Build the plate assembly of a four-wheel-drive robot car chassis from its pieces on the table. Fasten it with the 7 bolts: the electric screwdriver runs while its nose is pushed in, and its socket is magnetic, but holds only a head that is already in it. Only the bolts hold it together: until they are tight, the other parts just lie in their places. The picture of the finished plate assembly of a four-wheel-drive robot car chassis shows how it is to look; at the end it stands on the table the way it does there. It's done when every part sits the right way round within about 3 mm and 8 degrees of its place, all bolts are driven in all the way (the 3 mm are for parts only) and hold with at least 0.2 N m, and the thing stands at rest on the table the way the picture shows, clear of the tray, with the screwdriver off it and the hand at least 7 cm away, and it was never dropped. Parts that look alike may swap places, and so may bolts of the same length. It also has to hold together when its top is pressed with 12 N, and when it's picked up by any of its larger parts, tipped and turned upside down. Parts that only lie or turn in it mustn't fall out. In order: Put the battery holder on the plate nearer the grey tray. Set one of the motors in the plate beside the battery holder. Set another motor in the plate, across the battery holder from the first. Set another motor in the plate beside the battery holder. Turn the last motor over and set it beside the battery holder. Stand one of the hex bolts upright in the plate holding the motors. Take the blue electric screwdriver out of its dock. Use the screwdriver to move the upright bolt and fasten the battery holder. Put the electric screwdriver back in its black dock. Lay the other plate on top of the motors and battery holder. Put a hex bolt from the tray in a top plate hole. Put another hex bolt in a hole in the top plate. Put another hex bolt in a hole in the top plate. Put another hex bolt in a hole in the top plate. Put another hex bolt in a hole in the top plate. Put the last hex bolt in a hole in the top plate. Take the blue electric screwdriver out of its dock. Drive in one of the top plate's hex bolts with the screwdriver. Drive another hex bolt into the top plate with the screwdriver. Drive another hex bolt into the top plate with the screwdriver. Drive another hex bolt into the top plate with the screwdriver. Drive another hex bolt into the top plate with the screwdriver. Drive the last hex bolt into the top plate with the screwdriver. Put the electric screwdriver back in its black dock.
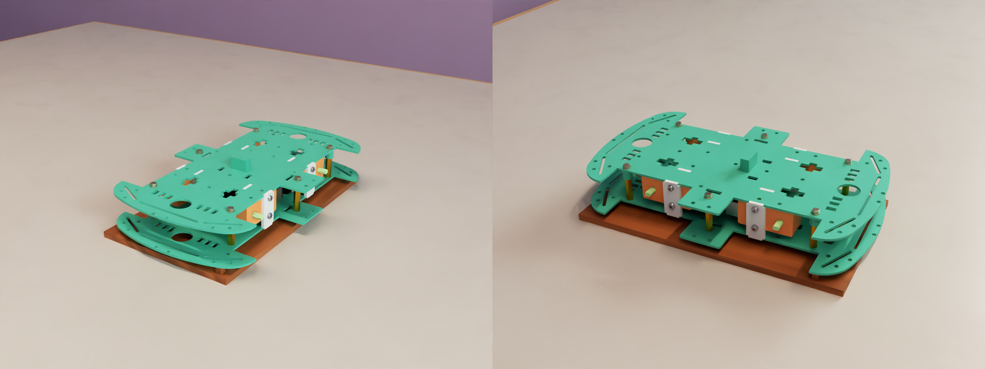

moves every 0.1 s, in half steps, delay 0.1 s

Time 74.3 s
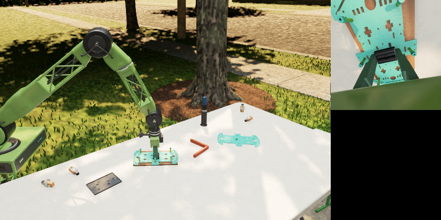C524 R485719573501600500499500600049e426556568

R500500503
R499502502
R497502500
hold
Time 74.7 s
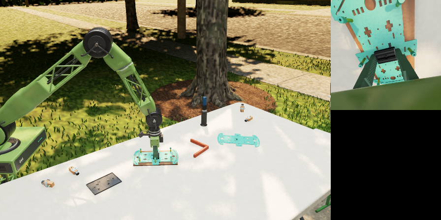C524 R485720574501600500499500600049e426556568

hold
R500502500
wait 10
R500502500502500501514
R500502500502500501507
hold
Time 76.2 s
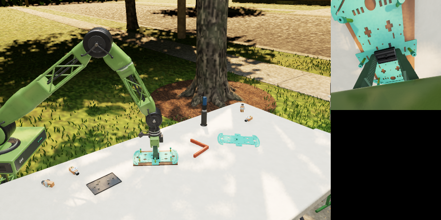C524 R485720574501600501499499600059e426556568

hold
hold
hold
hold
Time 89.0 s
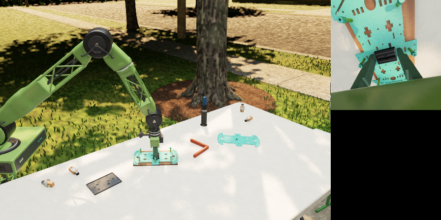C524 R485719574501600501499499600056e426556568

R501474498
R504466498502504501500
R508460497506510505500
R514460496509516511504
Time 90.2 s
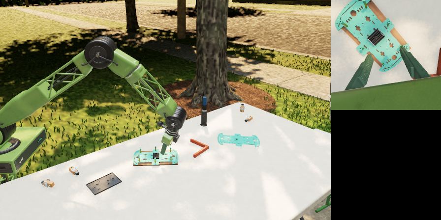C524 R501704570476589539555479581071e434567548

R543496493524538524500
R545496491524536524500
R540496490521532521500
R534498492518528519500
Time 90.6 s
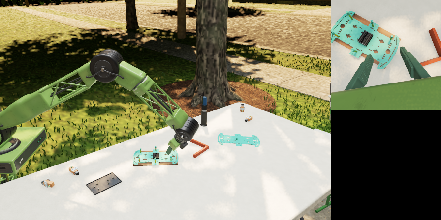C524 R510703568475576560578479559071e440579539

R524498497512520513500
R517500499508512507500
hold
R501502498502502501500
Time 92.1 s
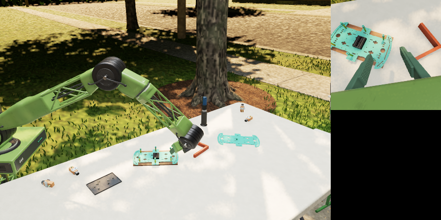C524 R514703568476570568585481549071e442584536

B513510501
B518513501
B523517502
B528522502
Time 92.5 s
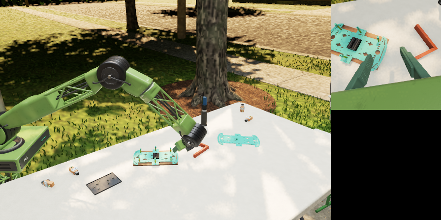C524 R521703573476570568585481550071e450584542

B533525503
B537527503
B541531503
B545534503
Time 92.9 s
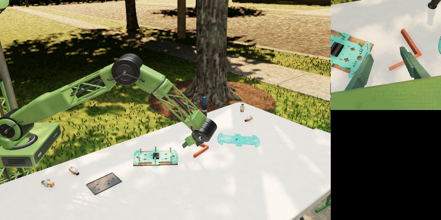C524 R536703586475570567584481550071e467584555

B548535504
B551537504
B553539504
B555540504
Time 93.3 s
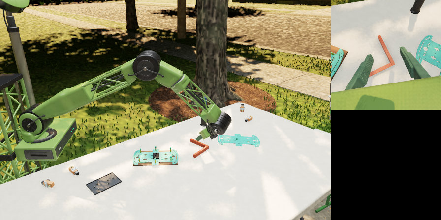C524 R555703602475570567584481551071e484584568

B557540505
B558541505
R500500500 B558541504
B557541504
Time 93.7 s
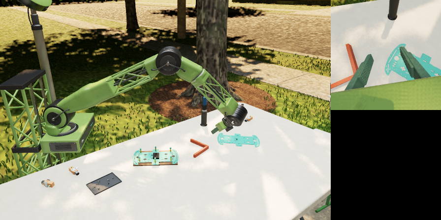C524 R581703623474570567583481552071e510584588

B556540504
B556538505
B554537504
B552535504
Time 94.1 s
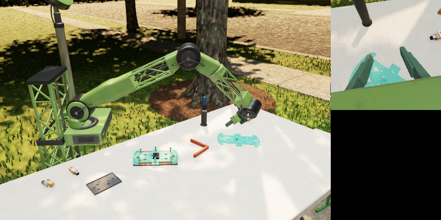C524 R609703646473570566582481554071e541584612

B549533504
B545531503
B542528503
B538525503
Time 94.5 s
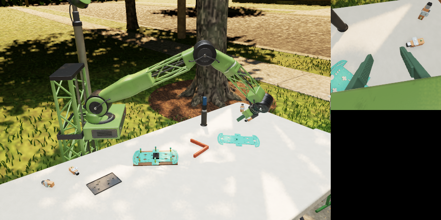C524 R630703663472570566582481555071e562584628

B533522503
B528519502
B523515502
B518512501
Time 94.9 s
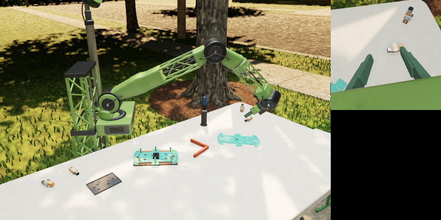C524 R643703675472570566581481555071e575584639

B512508501
B507504501
hold
hold
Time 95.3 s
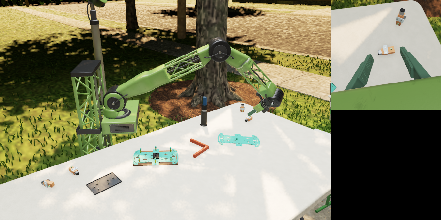C524 R648703678471570566581481555071e578584641

hold
hold
hold
hold
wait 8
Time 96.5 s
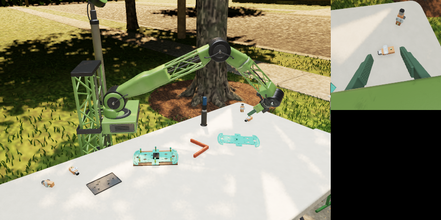C524 R648703678471570566581481555071e578584641

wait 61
R499504502
R499510504
R495522509500502500500
R492536515
R491542519502502501500
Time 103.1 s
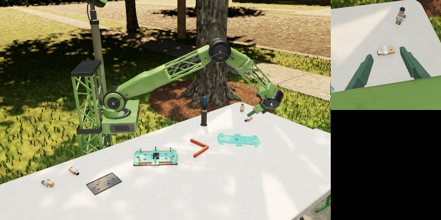C524 R647706680472570566581481555071e579586642

R489542525
R488538526500502500500
R489530525
R491520519
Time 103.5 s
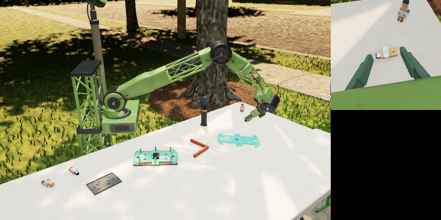C524 R645715685472569567582481554071e581590645

R495510512
R499504504
hold
R500500500500500500477
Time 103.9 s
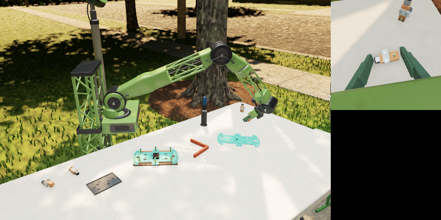C524 R644718687472569567582481554071e581590646

hold
hold
hold
hold
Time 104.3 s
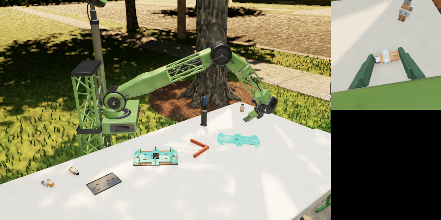C524 R644718688472569567582481554062e581590647

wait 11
R500498500
R500494500
R500488500497500500500
R500482500493504499500
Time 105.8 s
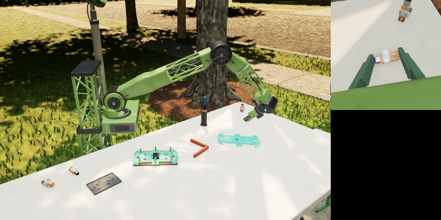C524 R644716687472570566582482554062e581589647

R502480501486508498500
R502486501474512499500
R504494501464516498500
R504498501457520497500
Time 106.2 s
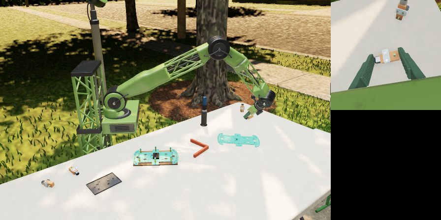C524 R644713688479581555587490548062e577580652

R504504498454522497500
R504504498453522499500
R503504497453522499500
R503502497454520497500
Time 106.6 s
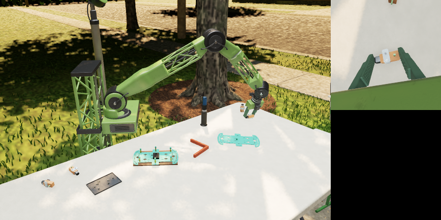C524 R645714687487595528594503534062e572572662

R503500497457520497500
R503500497457520497500
R501498496457518497500
R501498496457518497500
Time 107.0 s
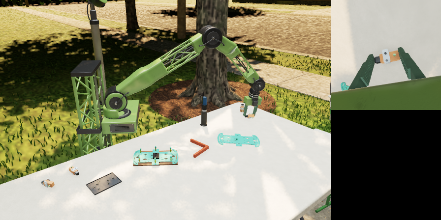C524 R646714686491600498598509517062e569571674

R501498496457520497500
R500496497454522497500
R498494496452522497500
R500492497452522497500
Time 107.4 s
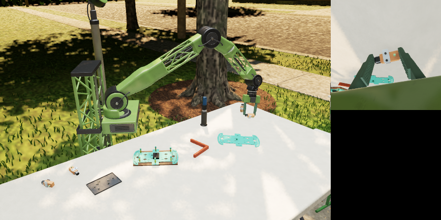C524 R646712686491594468600509498062e569575686

R498494496452522497500
R497498497453522499500
R497504500456520499500
R497512500463516500500
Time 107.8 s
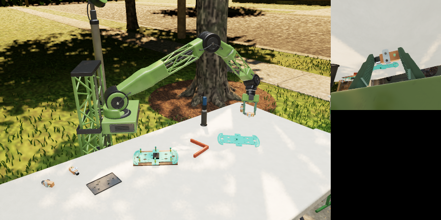C524 R646712685484579441598503479062e572586697

R497520500473512500500
R497524500484506500500
R498520499493502499500
R498510499497502500500
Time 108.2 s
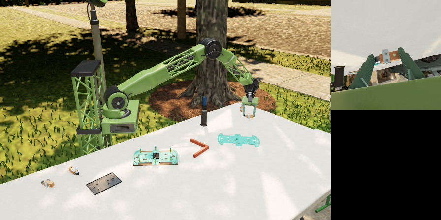C524 R645716685481570432596499473062e575595701

hold
R500500500
hold
hold
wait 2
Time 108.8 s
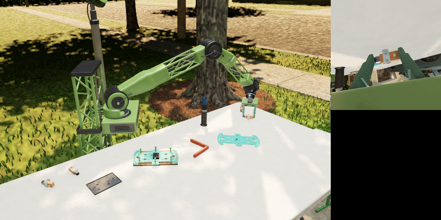C524 R645716685480570431596500472062e575596701

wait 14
R500502500
R500504500
R500508500501500498500
R500512500
R500510500501498498500
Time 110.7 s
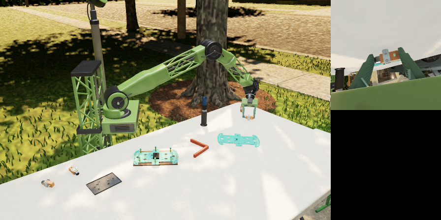C524 R645718685481571432596499472062e576597701

R502508501
R500502500
R500502500500500500515
R500500500500500500510
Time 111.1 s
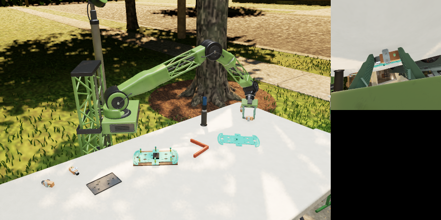C524 R645719685482571432596499473062e576597701

R500500500
hold
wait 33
R500496503
R502492507500500500497
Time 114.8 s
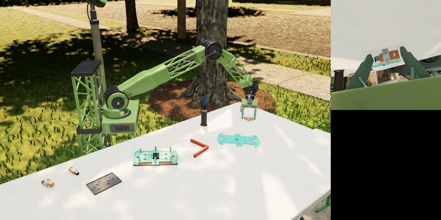C524 R645719685482571432596499473072e576597701

R502486513502498501500
R504478517504496501492
R504472517506490502500
R505470512510480506492
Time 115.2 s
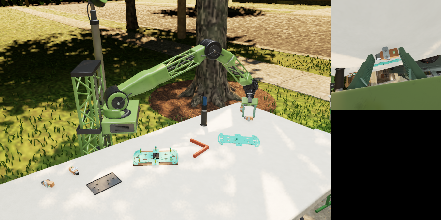C524 R646715688483572433597500476061e574593702

R503472505516470509500
R500472497519464509492
R497476495520460510500
R497484495521458513493
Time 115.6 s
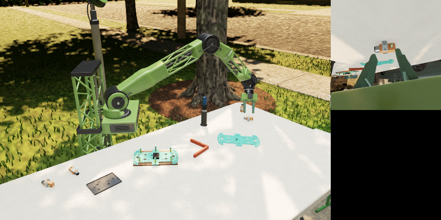C524 R646709689493579439600508500043e569580699

R497490495522456514500
R495496496523456513496
R495498496523458513500
R494500498523458513500
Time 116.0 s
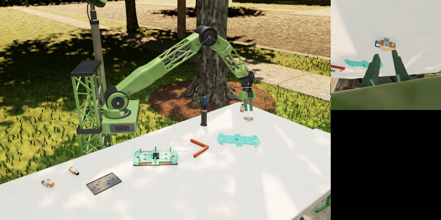C524 R646707688503587450594515531030e565572694

R494502498522458511500
R493504496522458511500
R494506498522460511500
R494504498522462511503
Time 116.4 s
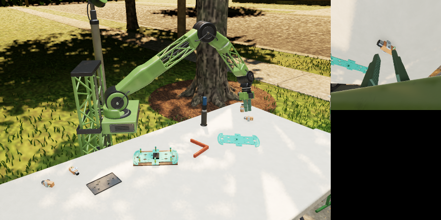C524 R644708688508594467577515562030e563565687

R493506499519462512500
R490508499519464512495
R491510498519466512500
R493510496518466510500
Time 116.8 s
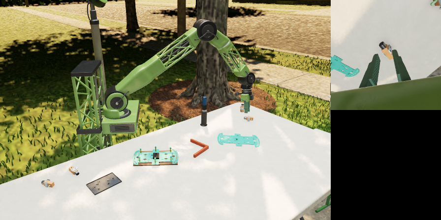C524 R642710687506599485551510585029e563562679

R493510499516470509500
R493508499515474508500
R496508499512480505500
R497506500507488504500
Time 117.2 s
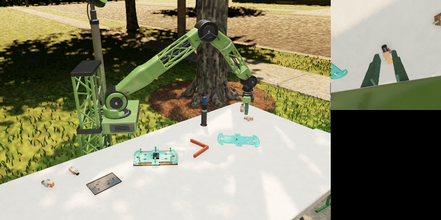C524 R641712687502600496533503594029e564562675

R499502502503494503500
hold
hold
hold
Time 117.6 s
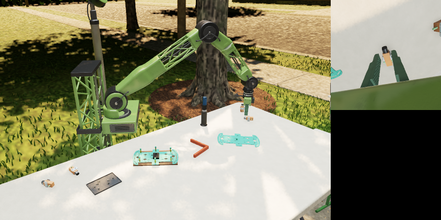C524 R641712687500600499527500596029e565563674

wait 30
R500502500
R498506499
R498514499500498500500
R500522500
R500530500500498500500
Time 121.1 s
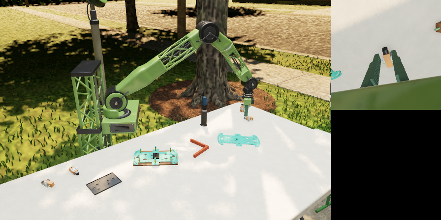C524 R640715687500600499526500596029e566565674

R500528500500498500500
R501520498500498500500
R501512498
hold
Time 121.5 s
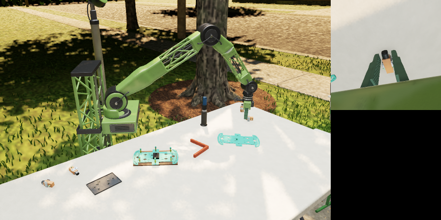C524 R641720687500600499525500597029e567568674

R500502500
R500500500500500500479
hold
hold
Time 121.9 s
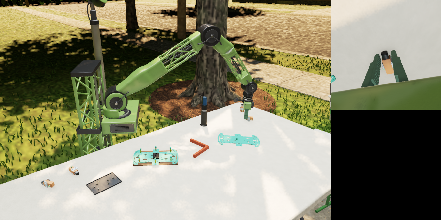C524 R641720687500600499525500597018e568568674

hold
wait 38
R500498500
R500492500
R495482496500498500500
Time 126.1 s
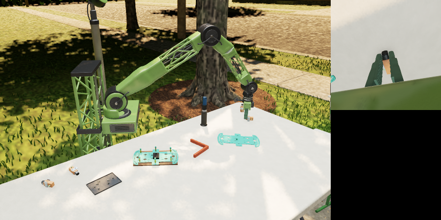C524 R641720687500600499525500597017e568568674

R487470491500494500500
R476458482500490500500
R463450473500484500500
R452446463502480501500
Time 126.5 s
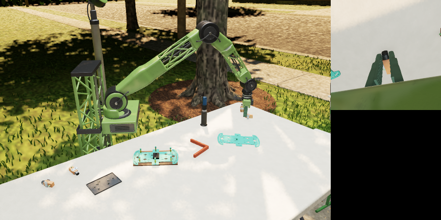C524 R637713684501600499519500598017e562559671

R443444455502476501500
R440448453500474500500
R448454457500476500500
R458462466499480502500
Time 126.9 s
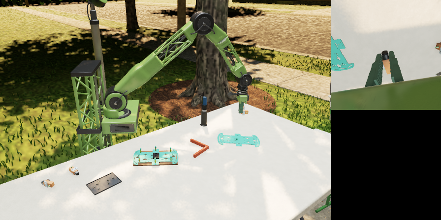C524 R624701674501600500501500600017e552545665

R472474478499488502500
R484484488499494502500
hold
R498500499500498500500
